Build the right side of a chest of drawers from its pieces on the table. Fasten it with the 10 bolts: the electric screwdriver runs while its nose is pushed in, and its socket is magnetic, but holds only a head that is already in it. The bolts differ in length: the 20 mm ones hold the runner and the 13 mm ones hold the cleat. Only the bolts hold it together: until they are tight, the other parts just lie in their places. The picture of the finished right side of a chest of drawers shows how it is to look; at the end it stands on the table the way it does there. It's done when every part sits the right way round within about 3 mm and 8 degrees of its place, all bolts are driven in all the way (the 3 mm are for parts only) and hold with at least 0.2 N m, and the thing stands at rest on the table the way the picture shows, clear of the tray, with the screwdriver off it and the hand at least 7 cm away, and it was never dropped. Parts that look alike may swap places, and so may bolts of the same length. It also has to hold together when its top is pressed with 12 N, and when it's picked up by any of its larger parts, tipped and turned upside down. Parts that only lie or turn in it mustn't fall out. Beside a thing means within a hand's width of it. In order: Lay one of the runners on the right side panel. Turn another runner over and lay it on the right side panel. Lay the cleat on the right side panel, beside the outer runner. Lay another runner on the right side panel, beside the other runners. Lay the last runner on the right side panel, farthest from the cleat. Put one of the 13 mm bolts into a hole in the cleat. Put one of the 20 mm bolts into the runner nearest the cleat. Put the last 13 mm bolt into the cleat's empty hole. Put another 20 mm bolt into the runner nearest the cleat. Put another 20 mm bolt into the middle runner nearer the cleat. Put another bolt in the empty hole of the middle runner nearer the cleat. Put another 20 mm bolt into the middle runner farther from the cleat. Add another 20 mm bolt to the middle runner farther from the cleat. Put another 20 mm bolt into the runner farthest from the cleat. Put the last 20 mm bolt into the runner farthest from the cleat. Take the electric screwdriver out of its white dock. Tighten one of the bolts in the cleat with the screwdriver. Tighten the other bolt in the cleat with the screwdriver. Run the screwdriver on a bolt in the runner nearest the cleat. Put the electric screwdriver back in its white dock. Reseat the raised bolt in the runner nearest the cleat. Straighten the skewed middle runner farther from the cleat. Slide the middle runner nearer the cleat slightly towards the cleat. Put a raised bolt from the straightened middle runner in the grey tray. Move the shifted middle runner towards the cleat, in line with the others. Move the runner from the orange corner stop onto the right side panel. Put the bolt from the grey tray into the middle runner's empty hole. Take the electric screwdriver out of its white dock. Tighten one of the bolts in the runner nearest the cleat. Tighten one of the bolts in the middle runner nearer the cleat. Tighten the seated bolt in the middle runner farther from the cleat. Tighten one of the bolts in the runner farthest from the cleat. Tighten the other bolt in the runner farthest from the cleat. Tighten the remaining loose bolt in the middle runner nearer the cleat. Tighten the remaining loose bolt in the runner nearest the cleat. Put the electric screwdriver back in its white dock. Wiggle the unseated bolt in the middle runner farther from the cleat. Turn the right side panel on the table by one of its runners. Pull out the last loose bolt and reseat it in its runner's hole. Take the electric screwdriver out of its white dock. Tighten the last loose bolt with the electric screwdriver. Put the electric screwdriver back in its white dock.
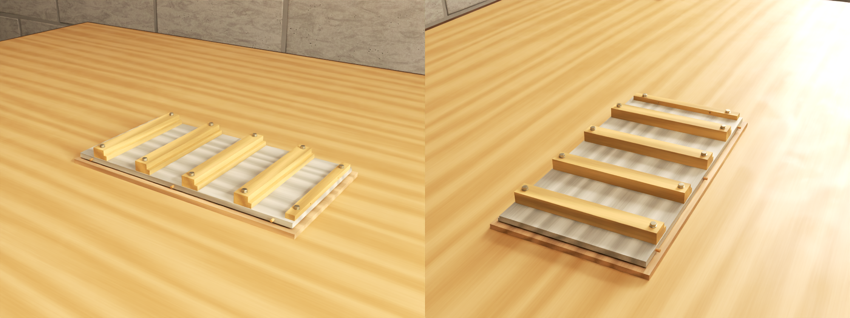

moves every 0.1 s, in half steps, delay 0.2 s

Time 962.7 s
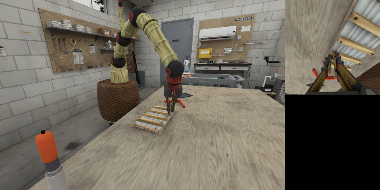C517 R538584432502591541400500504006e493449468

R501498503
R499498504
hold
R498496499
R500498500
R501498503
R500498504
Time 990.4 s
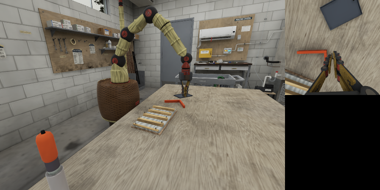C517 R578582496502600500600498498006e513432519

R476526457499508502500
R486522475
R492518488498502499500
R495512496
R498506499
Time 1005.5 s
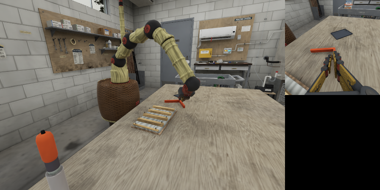C517 R565580479507564576600497493006e509454476

R425482489440510505500
R425490489440510505500
R423496490440508507500
R421498487439508509500
R424498486441508509500
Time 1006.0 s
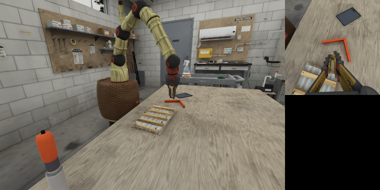C517 R548576476511592539599494485006e494429493

R436498488448508508500
R450498492459506508500
R457498494466504506500e481498544
R457500494467504507500
R455504496467506507500e466524549
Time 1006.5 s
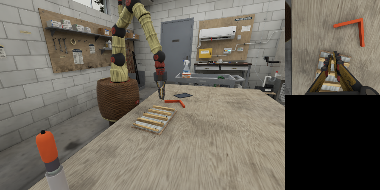C517 R530576473506599491598492481006e484417510

R457506494466506506500
R459516495470504506500
R475514493477502504500
R484518496486502503500
R494516498
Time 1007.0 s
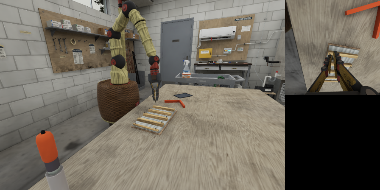C517 R519579472501593464597491479006e475423522

R496510499
hold
hold
hold
hold
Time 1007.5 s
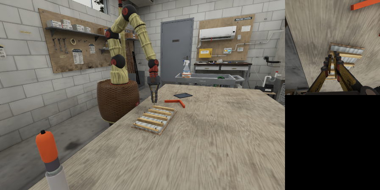C517 R517583471499591458597491479006e475427524

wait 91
R498502499
R498504499499498497500
R498504499
R498502499
hold
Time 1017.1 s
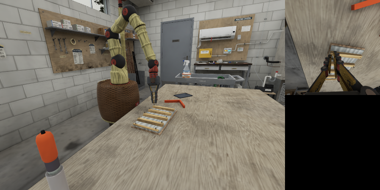C517 R517584471500591458597491479006e475428524

hold
R499498502
R497498501
R497498497
R499496497
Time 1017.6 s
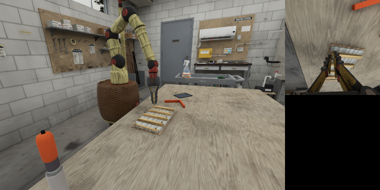C517 R517584471500591458597490480006e475428524

hold
hold
R496498500
hold
R499498497
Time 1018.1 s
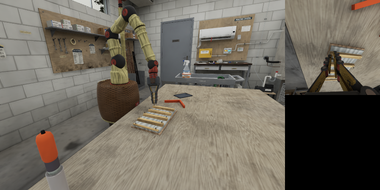C517 R517584471500591457597490480006e475428524

R501498498
R499498502
R497498503
R496498500
hold
